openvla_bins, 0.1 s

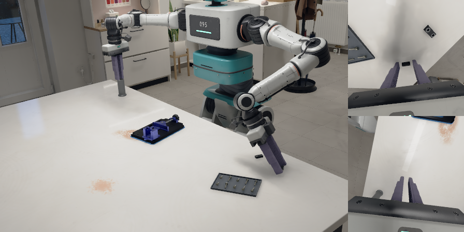R -269 -193 1875, 6 92 38, -66 33 -67, 15. L 364 173 1310, 50 86 11, 46 -37 81, 44. Base. Camera 703, -6 -92 -38

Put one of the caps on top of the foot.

128 128 128 128 128 128 30 129 128 128 139 121 143 88 128 128 128
